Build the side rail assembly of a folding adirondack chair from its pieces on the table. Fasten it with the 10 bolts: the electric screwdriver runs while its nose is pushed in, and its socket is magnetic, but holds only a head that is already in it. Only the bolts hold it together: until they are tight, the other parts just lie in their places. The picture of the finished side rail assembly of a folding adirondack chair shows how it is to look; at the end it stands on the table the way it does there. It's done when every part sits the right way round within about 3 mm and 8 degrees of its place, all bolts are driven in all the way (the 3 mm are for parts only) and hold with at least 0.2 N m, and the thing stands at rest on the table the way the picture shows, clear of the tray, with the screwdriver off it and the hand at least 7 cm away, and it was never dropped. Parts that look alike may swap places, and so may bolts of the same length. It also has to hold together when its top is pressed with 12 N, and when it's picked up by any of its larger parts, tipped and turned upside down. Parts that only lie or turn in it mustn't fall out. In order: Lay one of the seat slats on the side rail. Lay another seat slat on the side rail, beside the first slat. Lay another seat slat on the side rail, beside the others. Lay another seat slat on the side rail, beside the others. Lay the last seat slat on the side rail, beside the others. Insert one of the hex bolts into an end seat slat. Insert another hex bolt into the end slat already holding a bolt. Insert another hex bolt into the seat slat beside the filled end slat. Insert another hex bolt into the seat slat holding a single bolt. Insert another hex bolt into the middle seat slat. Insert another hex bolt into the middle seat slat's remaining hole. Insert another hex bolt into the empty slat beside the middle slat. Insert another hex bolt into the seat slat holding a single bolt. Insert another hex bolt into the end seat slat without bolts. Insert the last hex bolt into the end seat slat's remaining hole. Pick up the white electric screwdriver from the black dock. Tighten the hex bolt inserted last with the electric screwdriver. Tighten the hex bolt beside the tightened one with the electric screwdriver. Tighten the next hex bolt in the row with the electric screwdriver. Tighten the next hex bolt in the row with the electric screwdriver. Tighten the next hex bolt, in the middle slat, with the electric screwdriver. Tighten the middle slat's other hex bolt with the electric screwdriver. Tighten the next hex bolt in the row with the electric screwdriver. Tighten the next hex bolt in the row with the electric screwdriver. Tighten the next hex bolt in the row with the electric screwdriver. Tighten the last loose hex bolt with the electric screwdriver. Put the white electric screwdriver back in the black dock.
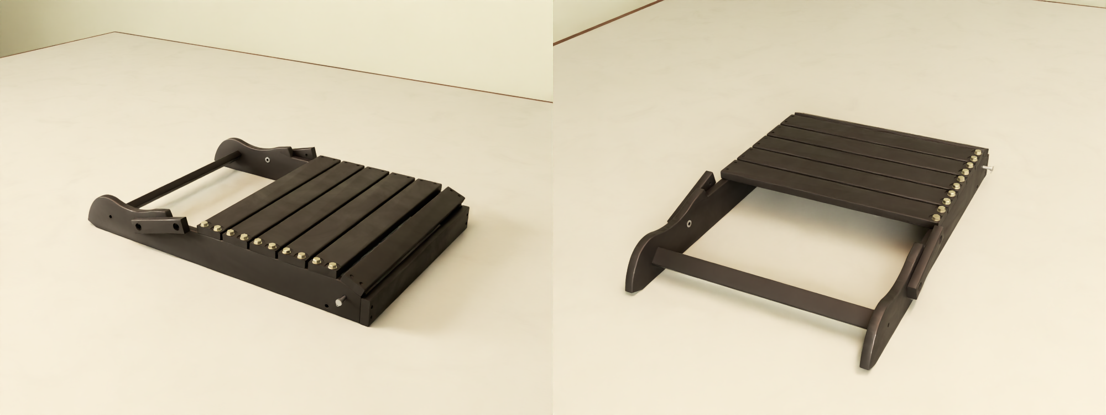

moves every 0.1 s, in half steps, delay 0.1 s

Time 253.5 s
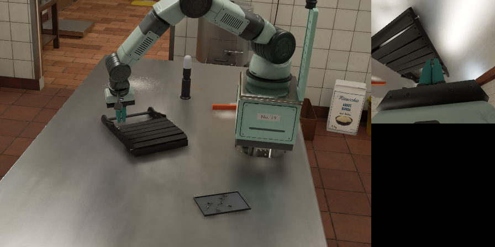C525 R457700668501595532402507481007e512585650

R496524521498520508500
R497510506
hold
hold
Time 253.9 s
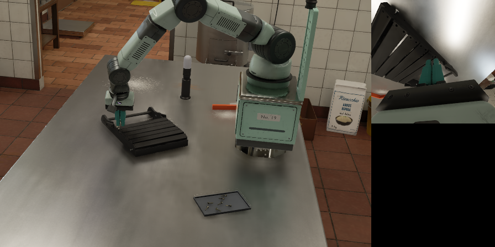C525 R456706674500595530400500500007e509589651

R500500500500500500500
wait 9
R501502497
R500506496
R501512493
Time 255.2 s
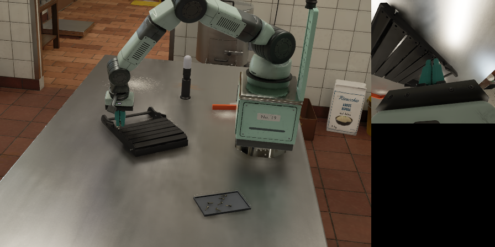C525 R456707674500595530400500499007e509589651

R501514490
R502514492
R502510495
R501506497
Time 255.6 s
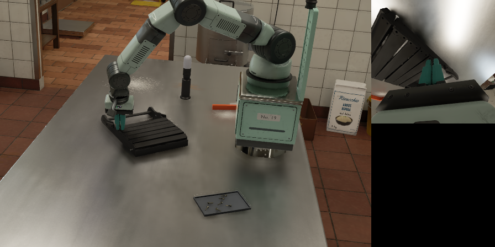C525 R456709672500595530400500499007e509591650

hold
R500502500
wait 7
R500502500
R502506499
